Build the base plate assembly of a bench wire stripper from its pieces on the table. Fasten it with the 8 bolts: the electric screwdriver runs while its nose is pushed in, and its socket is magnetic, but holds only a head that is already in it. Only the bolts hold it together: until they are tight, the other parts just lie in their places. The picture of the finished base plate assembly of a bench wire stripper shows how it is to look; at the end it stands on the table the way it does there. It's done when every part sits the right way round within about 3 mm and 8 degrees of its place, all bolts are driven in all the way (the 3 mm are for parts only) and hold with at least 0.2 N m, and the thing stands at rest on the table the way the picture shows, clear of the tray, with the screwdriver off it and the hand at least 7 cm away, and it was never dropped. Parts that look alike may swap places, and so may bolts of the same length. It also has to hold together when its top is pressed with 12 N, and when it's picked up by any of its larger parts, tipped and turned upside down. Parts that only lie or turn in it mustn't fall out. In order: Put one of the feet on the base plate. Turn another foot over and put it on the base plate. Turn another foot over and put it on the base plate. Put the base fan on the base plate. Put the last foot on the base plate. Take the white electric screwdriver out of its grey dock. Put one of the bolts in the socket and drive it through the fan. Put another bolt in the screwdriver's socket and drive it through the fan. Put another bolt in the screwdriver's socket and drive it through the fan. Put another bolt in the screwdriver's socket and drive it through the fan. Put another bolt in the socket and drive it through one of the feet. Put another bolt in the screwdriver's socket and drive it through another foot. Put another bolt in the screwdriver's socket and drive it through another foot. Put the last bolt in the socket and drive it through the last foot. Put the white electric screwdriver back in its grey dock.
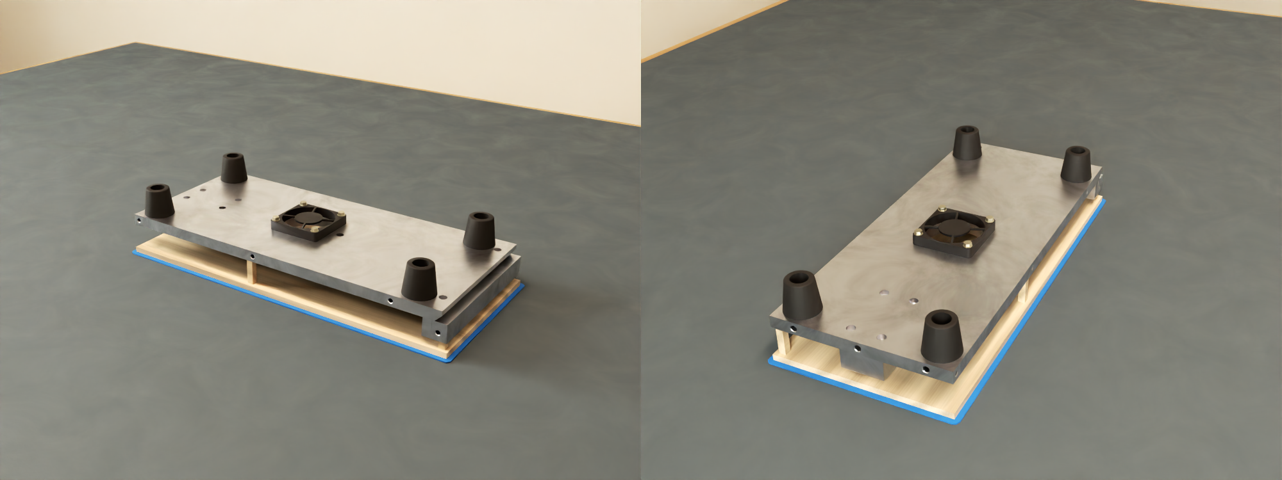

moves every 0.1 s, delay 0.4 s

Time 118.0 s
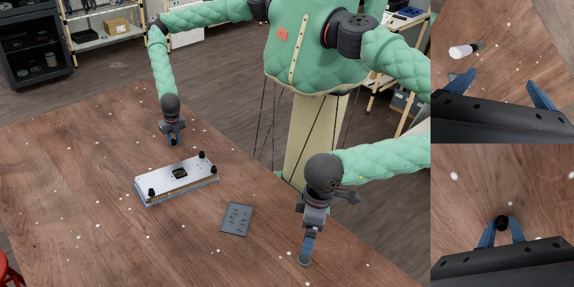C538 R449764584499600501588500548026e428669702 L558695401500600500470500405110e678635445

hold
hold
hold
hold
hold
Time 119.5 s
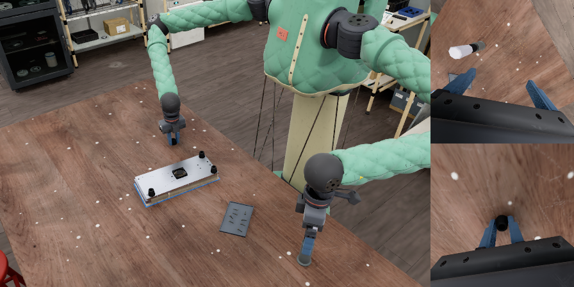C538 R449763584500600501587500549025e428668702 L558695401500600500470500405110e678635445

R490479473
R486487464
R484492458
R482494454e492502451
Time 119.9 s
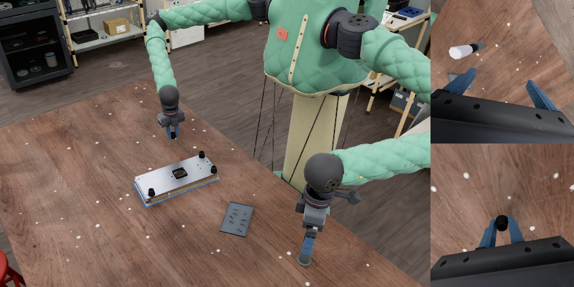C538 R449752582500600501587499549025e426663702 L558695401500600500470500405110e678635445

R480495453 Le493498497
R480494452
R482493454 L501497502
R483494453
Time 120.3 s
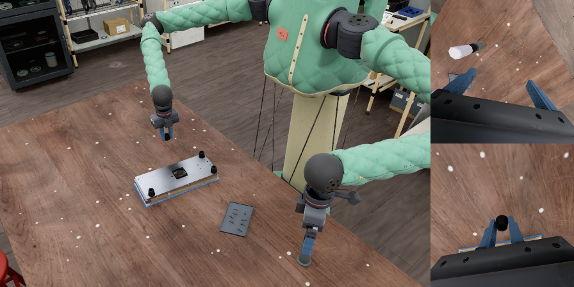C538 R444746567501600502587499549025e423663689 L558695401500600500470500405110e678635445

R483495453
R484497455
R485497457
R487499463
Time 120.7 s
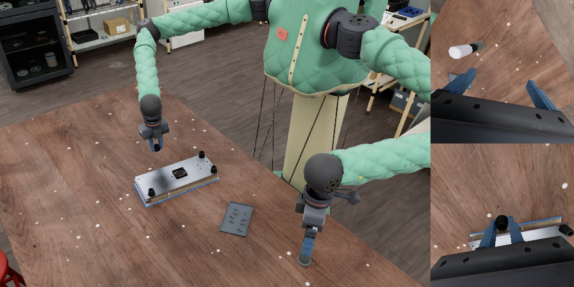C538 R435744546501600502587498549025e421663670 L558695401500600500470500405110e678634445

R490500472
R493502483
R497503494
R499503499
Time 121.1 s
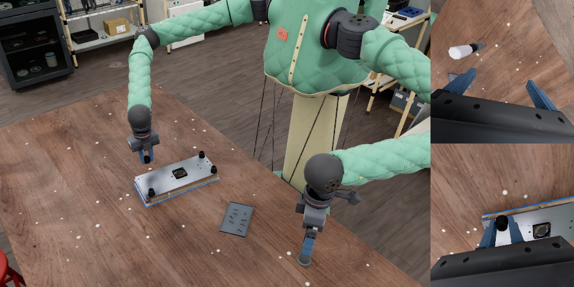C538 R428743526501600502587498549025e422664651 L558695401500600500470500405110e678634445

hold
hold
hold
hold
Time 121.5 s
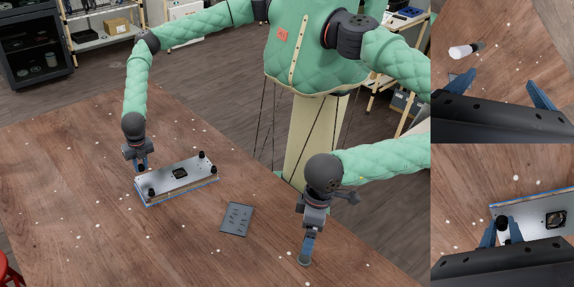C538 R425744517500600502587499549025e424665643 L558695401500600500470500405110e678634445

hold
hold
hold
hold
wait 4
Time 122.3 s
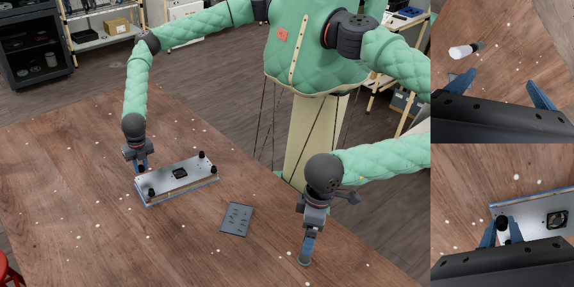C538 R425745517500600502587499549025e424665642 L558695401500600500470500405110e678634445

R500499501
R500502502
R501505503
R500509504
R499512504
R500513503
R501512501
R501509501
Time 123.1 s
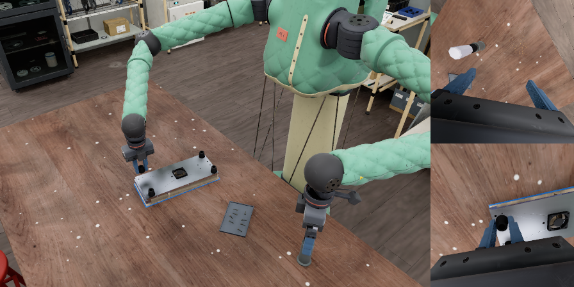C538 R425746517500600502587499549025e424666643 L558695401500600500470500405110e678634445

R501507502
R501504502
R500502501
R500500501
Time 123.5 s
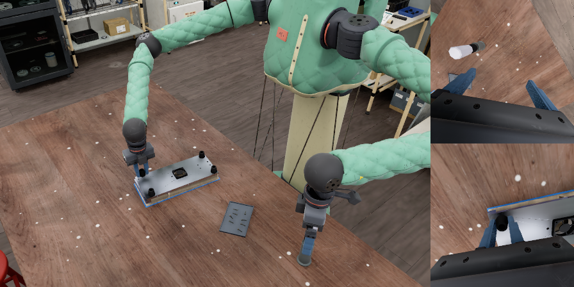C538 R425752518500600502587499549025e425669642 L558695401500600500470500405110e678634445

hold
hold
hold
hold
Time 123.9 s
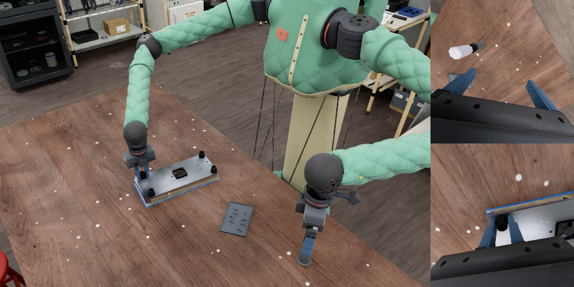C538 R425754518500600502587499549025e425670642 L558695401500600500470500405110e678634445

hold
hold
R500500501500500500514
hold
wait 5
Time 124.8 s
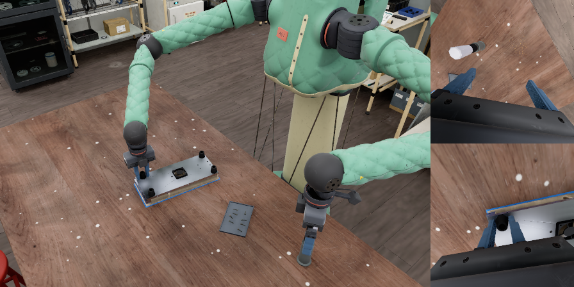C538 R425755518500600502587499549038e425670642 L558695401500600500470500405110e678634445

hold
hold
hold
hold
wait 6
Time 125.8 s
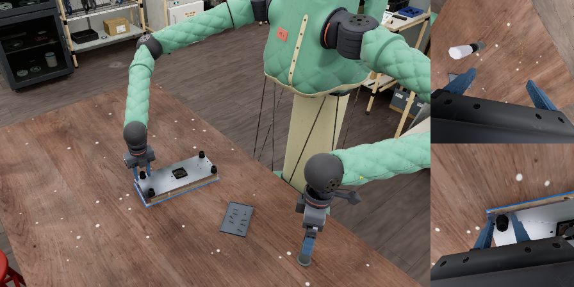C538 R425755518500600502587499549039e425670642 L558695401500600500470500405110e678634445

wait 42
R500498502
R500494502499501500500
R501489502
R502482501
R504476499500499501500
R509471496500497501500
R517470492500494500517
R525473487500490499500
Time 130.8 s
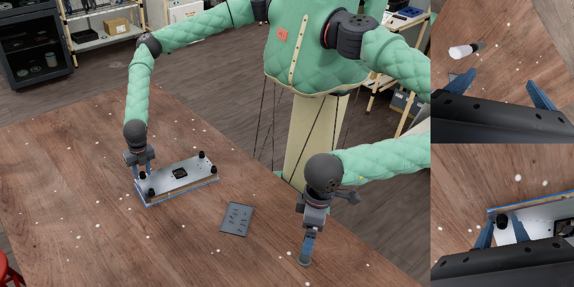C538 R425752518500600501588499548039e425669643 L558695401500600500470500405110e678634445

R533475483500487500500
R537476481500486500500
R541476479500485500500
R540478478500485500500
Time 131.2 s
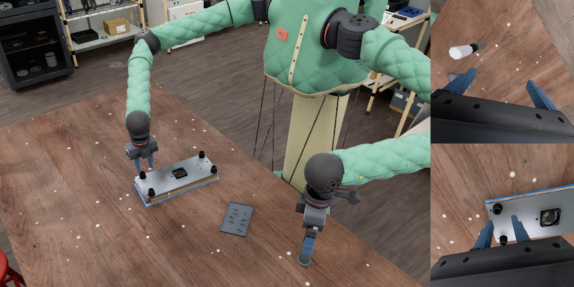C538 R430741515500600501584500554039e424664642 L558695401500600500470500405110e678634445

R541479477500484500500e509491463
R540479477500484500500
R539479478500484500500
R540479480500485499500
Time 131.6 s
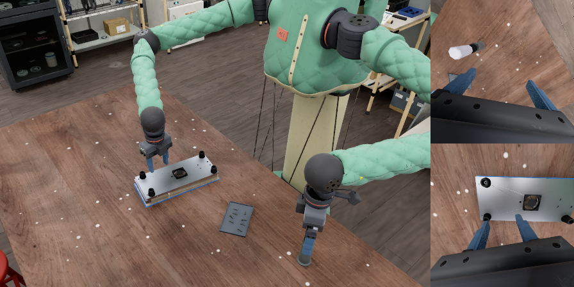C538 R446731506499600501571500570056e425661633 L558695401500600500470500405110e678634445

R542478481500485499500
R541479481500484500500
R540480480500484500500
R541480479500485500500
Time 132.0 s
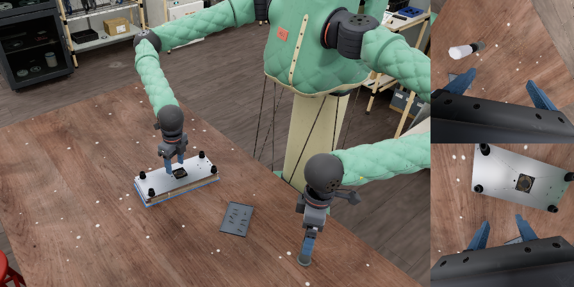C538 R463723496499600501552500585056e428656620 L558695401500600500470500405110e678634445

R541478479500485500500
R541476479499484500500
R539476479499485500500
R535479481500487499500
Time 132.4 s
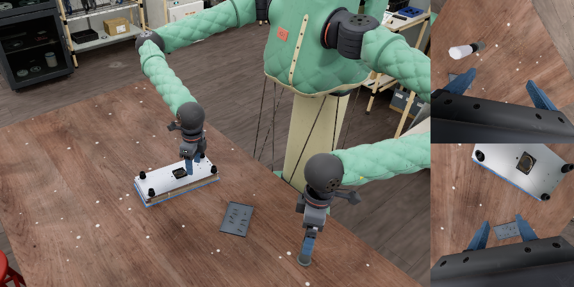C538 R481715487499600501531500595056e433652607 L558695401500600500470500405110e678634445

R528482485500489499500
R519487490500493500500
R510491496500496500500
R505495499
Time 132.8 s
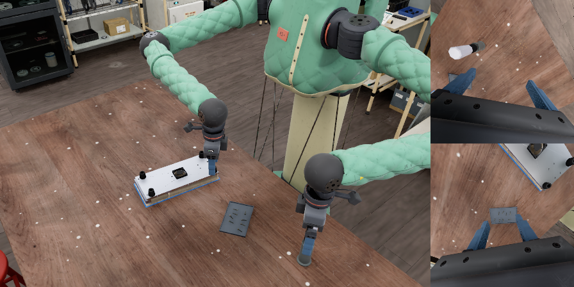C538 R498706478499600500510500600056e439647593 L558695401500600500470500405110e678634445

hold
hold
hold
hold
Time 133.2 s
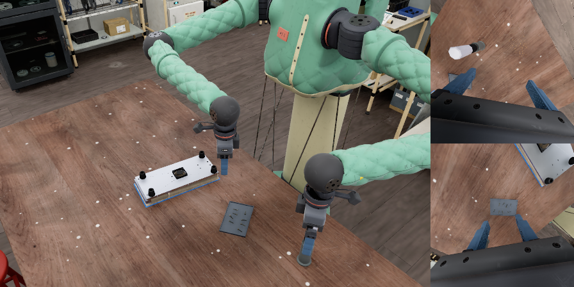C538 R505701473499600501500499600056e444644586 L558695401500600500470500405110e678634445

B500502500
B500507500
B500515500
B500523500
B500530500
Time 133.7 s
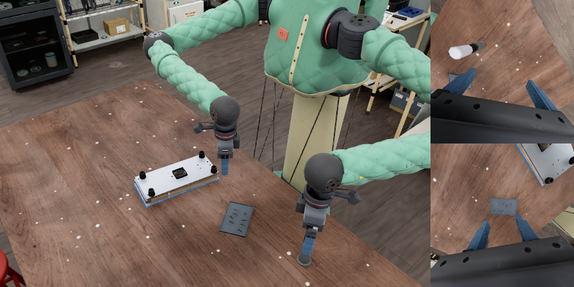C538 R505701473499600501500499600056e444644585 L558695401500600500470500405110e678634445

B500535500
B500539500
B500541500
B500538500
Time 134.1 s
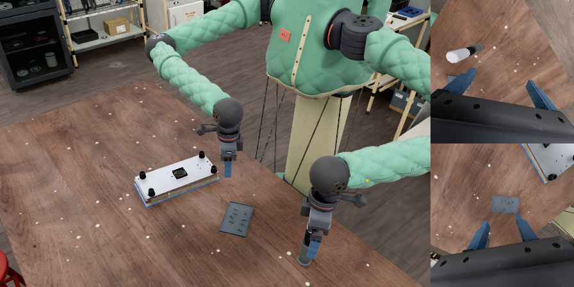C538 R509701469500600500500500600056e448644580 L561694397500600500470500405110e682634440

B500536501
B500531501
B500525500
B500517500
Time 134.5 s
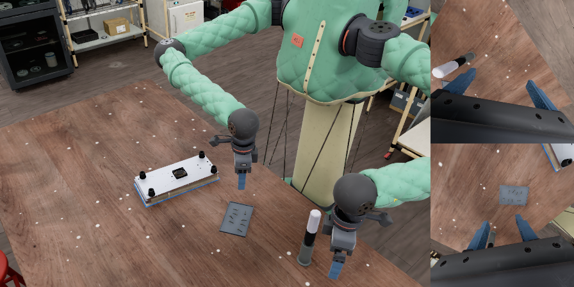C538 R519701456499600501500499600056e458644568 L572695383500600500470500405110e691634427

B500509500
hold
hold
hold
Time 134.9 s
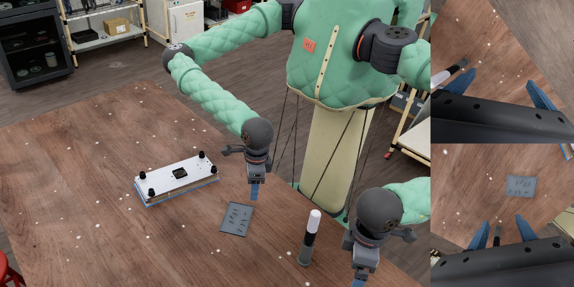C538 R527701445499600501500499600056e465644558 L580695373500600500470500405110e699633417

hold
hold
hold
hold
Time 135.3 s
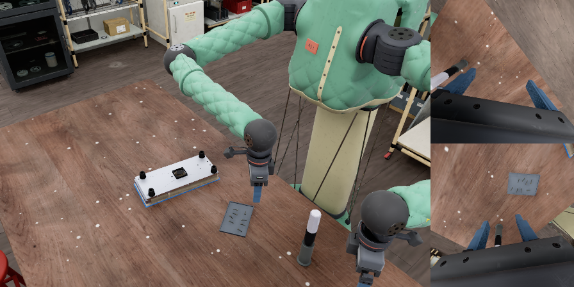C538 R528701444499600500500500600056e467644556 L581694372500600500470500405110e701633415

hold
hold
hold
hold
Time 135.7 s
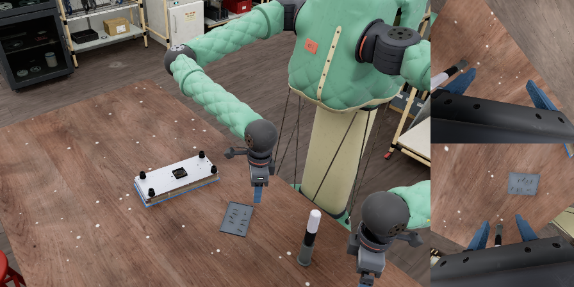C538 R528701443499600501500499600056e467644556 L581695371500600500470500404110e701634415

hold
hold
hold
hold
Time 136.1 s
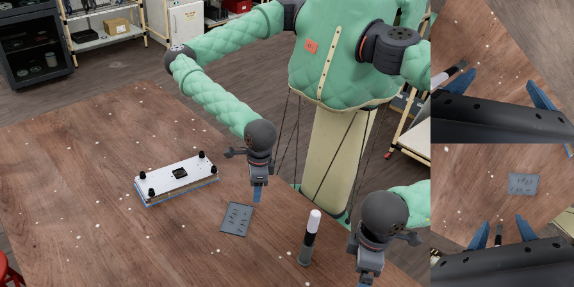C538 R528701444499600500500500600056e467644556 L581695372500600500470500405110e701633415

hold
hold
hold
hold
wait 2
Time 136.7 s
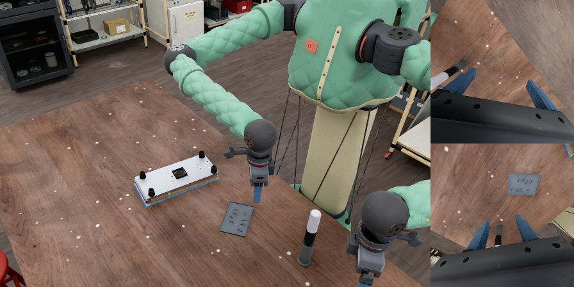C538 R528701444499600501500499600056e467644556 L581695372500600500470500405110e701634415

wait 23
R503498501
R508497499
R517497496
R527497493
R537497490
R546497486
R550498483
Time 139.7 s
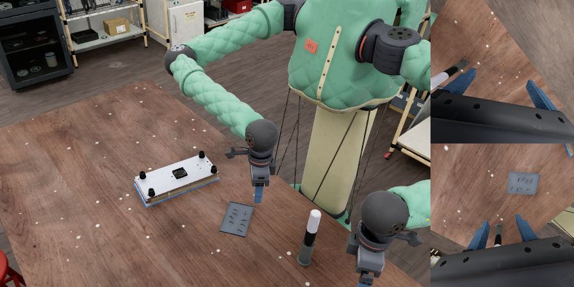C538 R529701443499600501500499600056e468644555 L581695372500600500470500405110e701634415

R550499482
R546498483 L500498502
R542497486
R533496491
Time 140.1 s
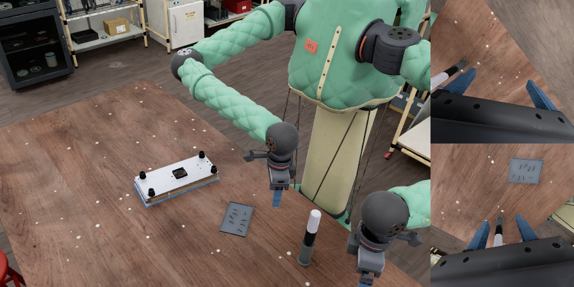C538 R544700438499600501500499600056e476644546 L581695372500600500470500405110e701634415

R523498495
R513499498
R506499500
hold
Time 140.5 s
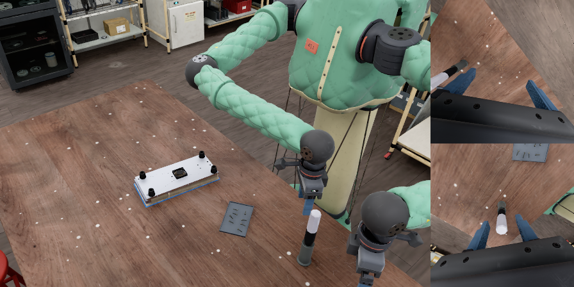C538 R564700431499600501500499600056e488644533 L581695371500600500470500405110e701634415

hold
hold
hold
hold
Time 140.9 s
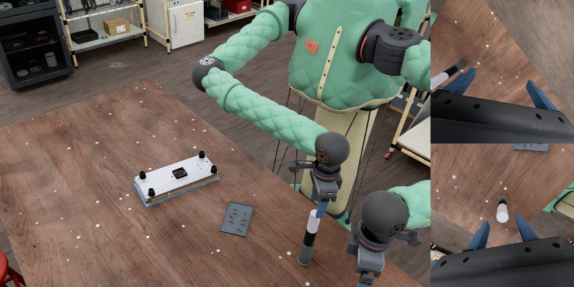C538 R571700429499600501500499600056e493644530 L581695372500600500470500405110e700634415

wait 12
R500499502
R500501502500499501500
R500506502
R501511502
R501517502
R502521502
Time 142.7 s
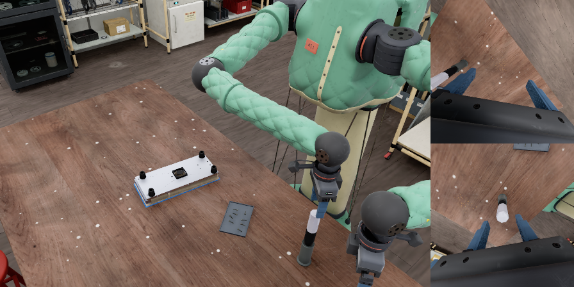C538 R571700429499600501500499600056e493644530 L581695372500600500470500405110e701634415

R502524502
R501525502e508521498
R500524502
R500521502499499500500
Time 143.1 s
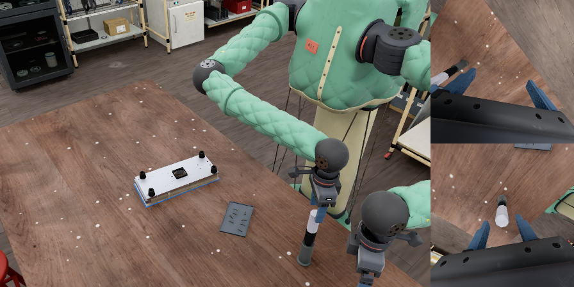C538 R571707429499600501499499600056e493646530 L581695372500600500470500405110e701634415

R500515501
R500510501
R500505500
hold
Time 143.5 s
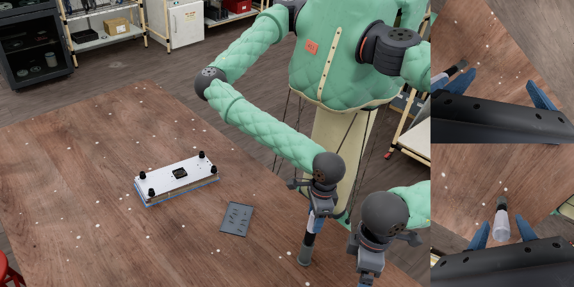C538 R571718429498600501499499600056e495653530 L581695372500600500470500405110e701634415

hold
R500498502500500500460
R500498502500500500460
R500498501500500500460
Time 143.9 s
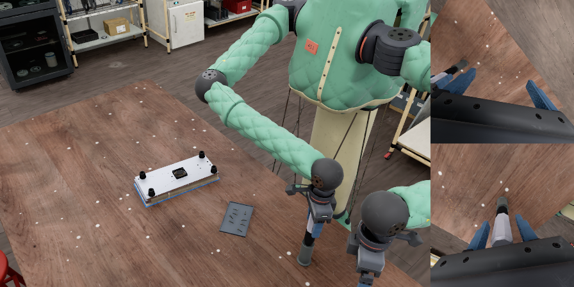C538 R571722429499600500498500600056e495656530 L581695372500600500470500405110e701634415

R500498501500500500460
R500498501500500500490
R501498501499500500490
R501498501499500500490
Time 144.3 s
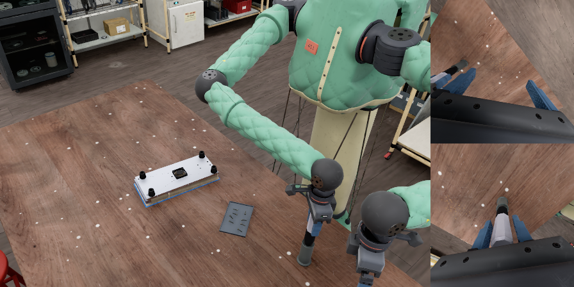C538 R571722429499600500498500600033e495656530 L581695372500600500470500405110e701634415

hold
hold
hold
R500498501
hold
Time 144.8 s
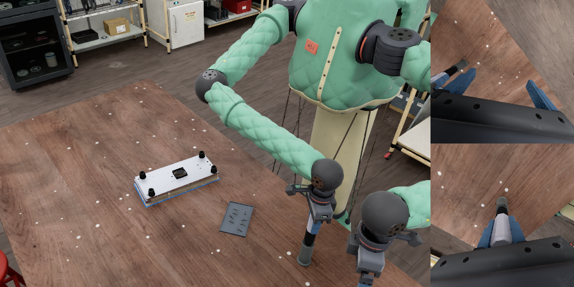C538 R571722429498600501498499600029e495656530 L581695372500600500470500405110e701634415

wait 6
R500493501499501500500
R500486502
R500474501499501500500
R501464501
R502459501
R501459502
R501459502
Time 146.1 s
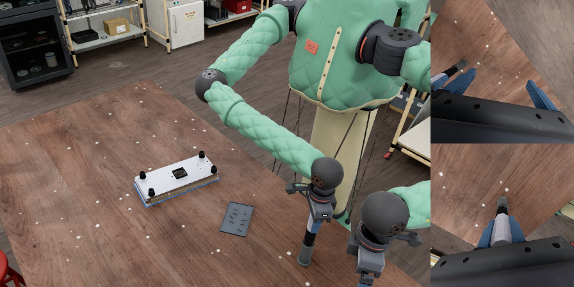C538 R571720429499600500499500600029e495655530 L581695371500600500470500405110e701634415

R501461502
R501470502
R501480502
R500490502
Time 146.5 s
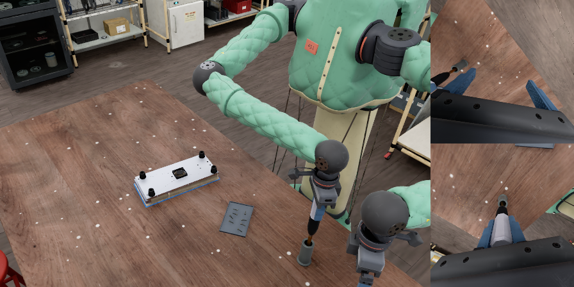C538 R571705428499600500499500600029e493646530 L581695372500600500470500405110e701634415

hold
hold
hold
hold
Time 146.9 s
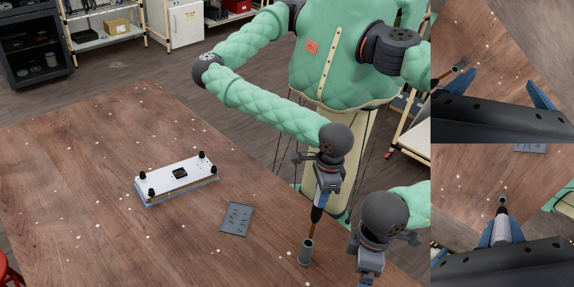C538 R572693429499600500499500600029e493640529 L581695372500600500470500405110e701634415

R501497502
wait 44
R497495503
R493492506501499499500 L500498502500501500500
R484487511e493503506 L499498504
R475482517 L497499506
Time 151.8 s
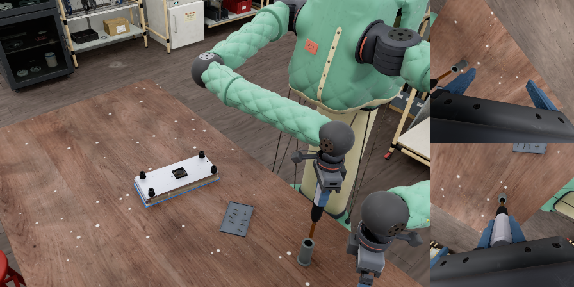C538 R572692429499600500499500600029e493640529 L581695372500600500470500405110e701634415

R467479523 L493502513
R463479528 L488507521
R460482532500499500500 L481510530
R460488534 L475511538
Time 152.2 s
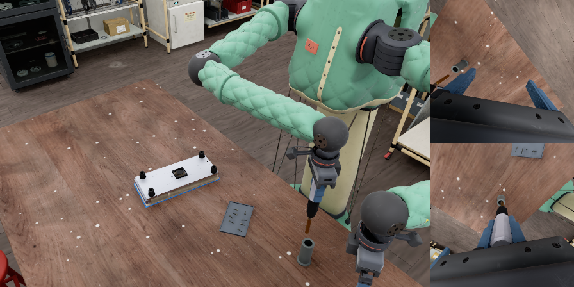C538 R567689431500600501499499600029e490639531 L581695372500600500469500405110e700634415

R460491536500499500500 L472513542
R460491537500498500500 L472513542e472508491
R460492537 L471513544
R460495536501499500500 L470512544
